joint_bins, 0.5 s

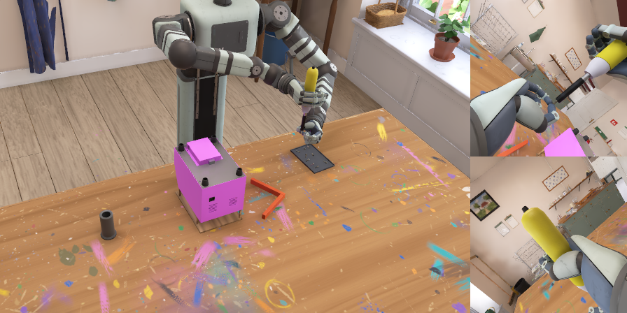R joints 105 15 74 99 11 66 28, 625 86 389, 62 78 2, 78 -62 1, 0, tips 13 38 101, 18 42 105, 6 39 103, -10 37 100. L joints 38 38 124 95 -10 -4 -31, 595 46 234, 18 -96 21, -98 -19 0, 0, tips 15 -33 90, 16 -46 91, 6 -37 53, -9 -36 47. Torso joints 711. Base. Camera 1697 -772 1218, -69 37 -63, 42 90 7

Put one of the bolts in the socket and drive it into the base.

128 128 128 128 128 128 128 0 128 128 128 128 128 128 128 128 128 128 128 128 128 128 128 128 128 128 128 18 128 133 128 127 124 128 128 129 135 128 130 134 128 128 128 128
